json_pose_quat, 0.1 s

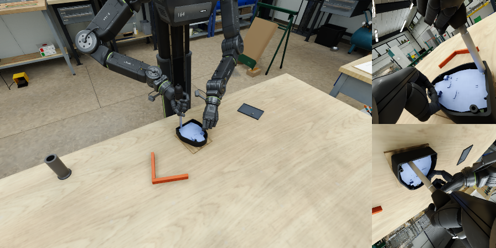R 479 -255 159, 95 -29 -15, 21 89 -40, 0, tips 31 55 86, 16 29 61, 4 28 61, -7 24 59, -19 27 57. L 499 -167 42, 18 -33 -93, -75 56 -35, 0, tips 14 -35 90, 16 -42 91, 6 -38 53, -9 -36 47, -18 -35 43. Base. Camera 946 -495 617, -63 34 -70, 49 87 -1
{"right": {"position": [0.479, -0.255, 0.159], "rotation": [0.611, -0.046, 0.757, -0.226], "gripper": 0.000, "thumb": [0.031, 0.055, 0.086], "index": [0.016, 0.029, 0.061], "middle": [0.004, 0.028, 0.061], "ring": [-0.007, 0.024, 0.059], "little": [-0.019, 0.027, 0.057]}, "left": {"position": [0.499, -0.167, 0.042], "rotation": [0.011, -0.428, 0.883, -0.191], "gripper": 0.000, "thumb": [0.014, -0.035, 0.090], "index": [0.016, -0.042, 0.091], "middle": [0.006, -0.038, 0.053], "ring": [-0.009, -0.036, 0.047], "little": [-0.018, -0.035, 0.043]}, "base": [0.000, 0.000, 0.000]}

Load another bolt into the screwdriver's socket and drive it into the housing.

{"right": {"position": [0.479, -0.256, 0.152], "rotation": [0.610, -0.046, 0.758, -0.226], "thumb": [0.029, 0.062, 0.081], "index": [0.017, 0.039, 0.045], "middle": [0.005, 0.035, 0.043], "ring": [-0.008, 0.035, 0.038], "little": [-0.018, 0.033, 0.037]}, "left": {"position": [0.500, -0.167, 0.036], "rotation": [0.012, -0.429, 0.883, -0.190], "thumb": [0.015, -0.043, 0.085], "index": [0.018, -0.034, 0.086], "middle": [0.005, -0.038, 0.053], "ring": [-0.009, -0.037, 0.047]}}
